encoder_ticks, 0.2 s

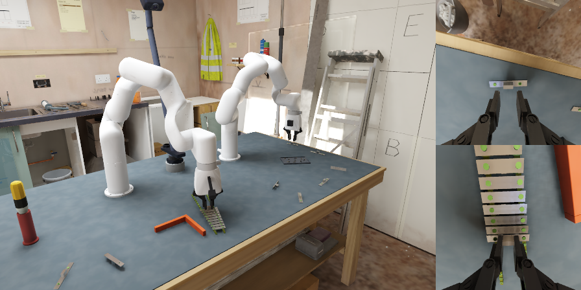R joints 74 23 -45 131 29 36 -147, 458 -116 38, 0 0 -100, -44 -90 0, 17. L joints -31 24 -49 128 28 40 5, 145 789 56, 0 0 -100, 97 24 0, 27. Camera 1304 -710 613, -75 58 -31, 61 79 -2
2890,2309,1536,3540,2372,2454,380,17,1694,2317,1495,3501,2366,2499,2100,27

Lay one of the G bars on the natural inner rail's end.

2889,2311,1538,3539,2374,2453,379,32,1694,2317,1495,3501,2366,2499,2100,27
